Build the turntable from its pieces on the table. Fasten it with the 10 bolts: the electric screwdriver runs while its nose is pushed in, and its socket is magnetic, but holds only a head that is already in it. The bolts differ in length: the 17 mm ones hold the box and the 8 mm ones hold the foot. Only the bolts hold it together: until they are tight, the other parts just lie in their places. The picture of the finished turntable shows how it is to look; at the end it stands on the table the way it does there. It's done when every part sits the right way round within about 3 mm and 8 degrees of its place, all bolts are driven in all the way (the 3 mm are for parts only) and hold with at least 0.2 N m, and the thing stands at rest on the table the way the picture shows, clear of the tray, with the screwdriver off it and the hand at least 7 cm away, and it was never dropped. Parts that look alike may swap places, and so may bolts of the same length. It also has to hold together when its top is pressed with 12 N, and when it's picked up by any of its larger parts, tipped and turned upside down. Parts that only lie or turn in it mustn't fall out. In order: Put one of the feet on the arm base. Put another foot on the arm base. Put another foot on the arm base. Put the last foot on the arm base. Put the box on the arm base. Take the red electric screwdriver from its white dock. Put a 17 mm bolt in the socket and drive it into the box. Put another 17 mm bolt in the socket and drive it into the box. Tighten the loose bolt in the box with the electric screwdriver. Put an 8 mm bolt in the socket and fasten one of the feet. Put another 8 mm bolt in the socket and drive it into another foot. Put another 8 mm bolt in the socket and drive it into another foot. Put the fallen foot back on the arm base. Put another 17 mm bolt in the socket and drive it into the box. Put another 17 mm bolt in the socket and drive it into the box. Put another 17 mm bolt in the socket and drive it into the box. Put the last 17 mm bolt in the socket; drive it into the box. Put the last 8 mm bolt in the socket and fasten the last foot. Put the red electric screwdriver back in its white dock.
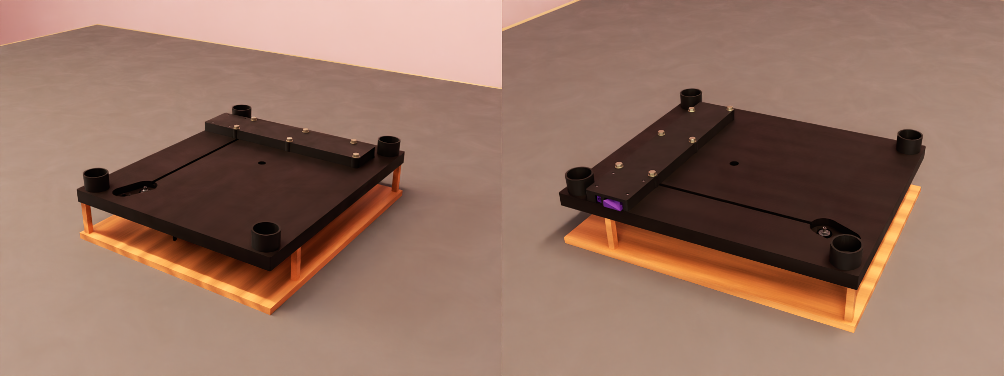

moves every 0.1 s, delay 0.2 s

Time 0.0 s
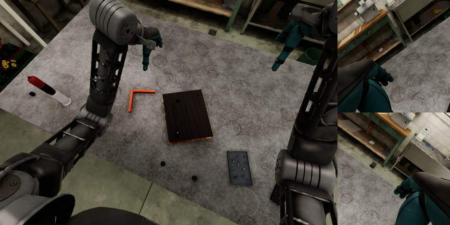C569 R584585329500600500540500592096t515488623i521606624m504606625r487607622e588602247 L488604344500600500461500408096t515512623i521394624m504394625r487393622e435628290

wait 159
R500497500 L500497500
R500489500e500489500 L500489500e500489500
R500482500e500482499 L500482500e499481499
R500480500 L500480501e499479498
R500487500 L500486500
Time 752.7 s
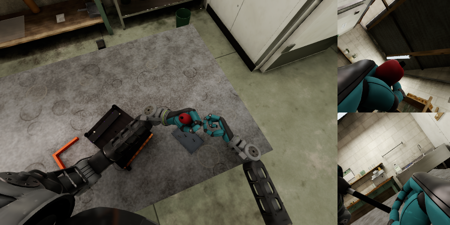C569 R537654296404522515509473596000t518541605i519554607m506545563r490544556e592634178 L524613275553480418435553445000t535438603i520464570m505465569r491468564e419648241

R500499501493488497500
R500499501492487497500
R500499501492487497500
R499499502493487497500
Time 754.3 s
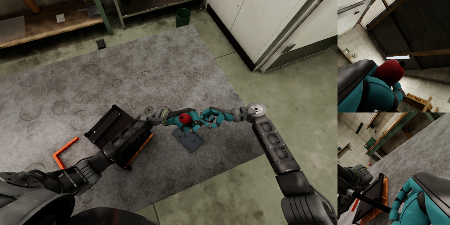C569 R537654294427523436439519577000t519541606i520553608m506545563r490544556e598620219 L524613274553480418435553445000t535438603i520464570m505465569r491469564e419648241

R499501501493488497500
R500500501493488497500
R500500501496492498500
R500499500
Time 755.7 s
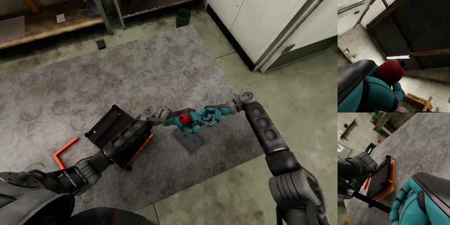C569 R538654294445517418425531558000t518541606i520553608m506545563r490544556e589615234 L524613274553480418435553445000t535438603i520464570m505465569r490468564e419648241

R501502501
R501502501 Lr500490491
R501502500
R501501500t500505498i501495496
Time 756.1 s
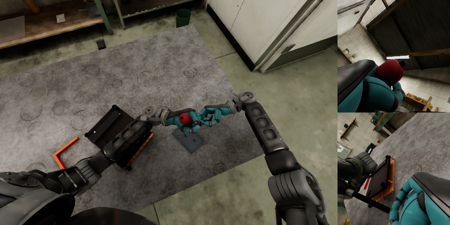C569 R538654294445517418425531558000t519542605i519553608m506545563r490544556e589615234 L524613275553480418435553445000t535438603i520464570m505465569r490468564e419648241

R501501500
hold
Rt500504498i500495497
Li501490486
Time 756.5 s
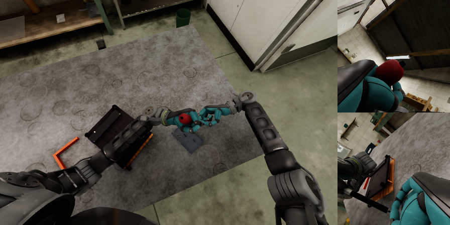C569 R538655294445517418425531558000t519543605i520553607m506545563r490544556e588615235 L524613274553480417435553445000t535438603i520464570m505465569r491468564e419648241

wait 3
R501501500
R502503501
R503505502 Lr499490491
hold
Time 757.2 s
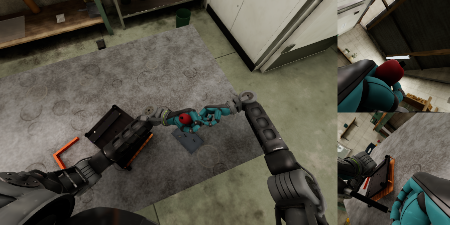C569 R538655294445517418425531558000t518543605i519553607m506545563r490544556e588615235 L524613274553480418435553445000t535438603i520464570m505465569r491468564e419648241

R501501501
Li502490486
R500500500
hold
hold
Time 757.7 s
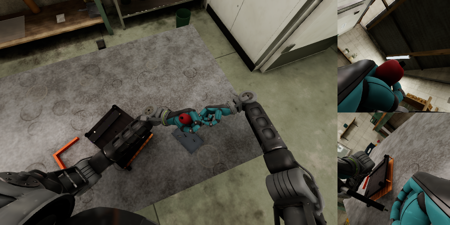C569 R539656294445517418425531558000t518543605i519553607m506545563r490544556e587615236 L524613274553480418435553445000t535438603i520464570m505465569r491468564e419648241

hold
hold
hold
hold
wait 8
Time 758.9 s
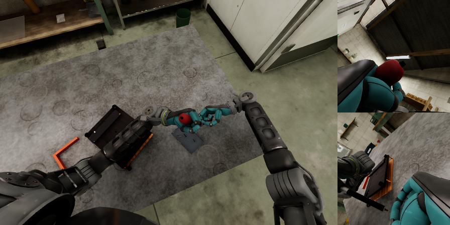C569 R539656294445517418425531558000t518543605i519553607m506545563r490544556e587615236 L524613274553480418435553445000t535438603i520464570m505465569r491468564e419648241

hold
hold
hold
hold
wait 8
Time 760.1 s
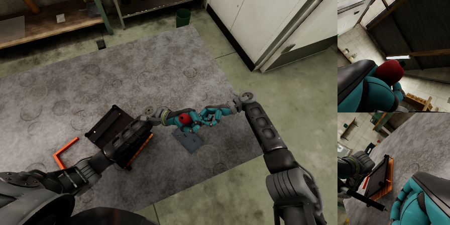C569 R539656294445517418425531558000t518543605i519553607m506545563r490544556e587615236 L524613274553480418435553445000t535438603i520464570m505465569r491468564e419648241

hold
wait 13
Li501490487
hold
hold
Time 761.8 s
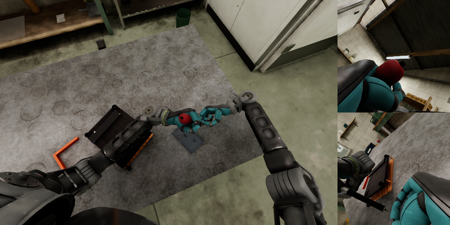C569 R539656294445517418425531558000t518543605i519553607m506545563r490544556e587615236 L524613274553480418435553445000t535438603i520464570m505465569r491468564e419648241

hold
hold
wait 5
Li502490486
hold
